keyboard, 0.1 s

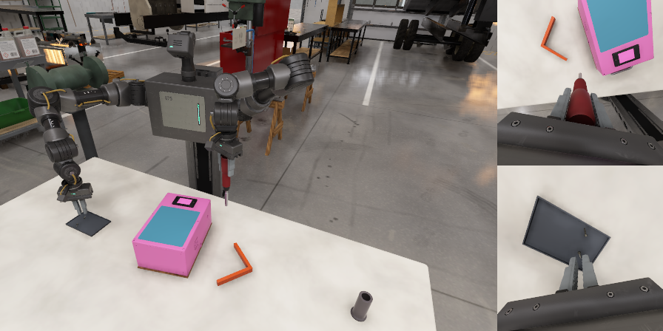R -658 795 881, 0 100 0, -96 0 -29, 10. L -55 525 814, 0 100 1, -71 0 71, 35. Base. Camera 838, 2 53 85, 100 -4 0

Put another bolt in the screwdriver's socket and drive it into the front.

R> a1 f2 w2 L> x13
